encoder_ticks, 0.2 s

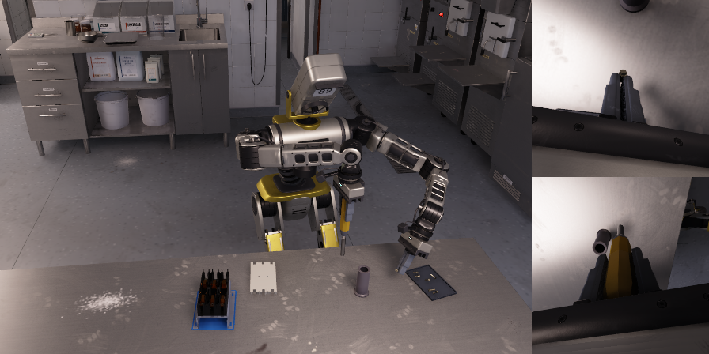R joints 110 14 -91 76 -72 98 152, 472 -30 1028, 0 0 -100, -100 -2 0, 30. L joints 64 45 -69 86 -91 65 -61, 530 156 816, 17 -48 -86, -98 4 -22, 3. Torso joints 338. Base. Camera 1615 -610 1864, -84 24 -49, 28 96 0
3295,2207,1013,2915,1224,3167,3778,30,2772,2556,1263,3027,1014,2788,1349,3,338,0,0,2048

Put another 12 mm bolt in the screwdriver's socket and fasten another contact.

3296,2207,1013,2916,1224,3167,3779,0,2682,2580,1310,3125,1047,2637,1438,0,339,0,0,2048
